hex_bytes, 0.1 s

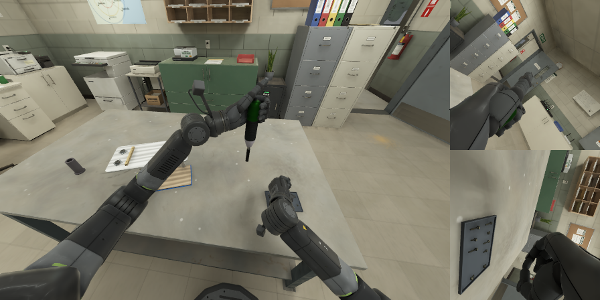R 248 508 341, 80 51 32, -39 2 92, 0, tips 18 40 106, 19 53 107, 7 44 68, -10 41 61, -21 40 56. L 135 175 369, 95 -7 -31, -30 9 -95, 0, tips 66 -95 79, 22 -44 80, 5 -41 79, -11 -38 77, -29 -46 78. Base. Head 7 38. Camera 1379, 0 65 76, 100 1 0

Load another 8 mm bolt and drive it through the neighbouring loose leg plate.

7EE7F07C984270D836FFF8008008008008008008008008008008008008008008007F980187F7E67FD809FE9800800800800800800800800800800800800800800800800800800800800
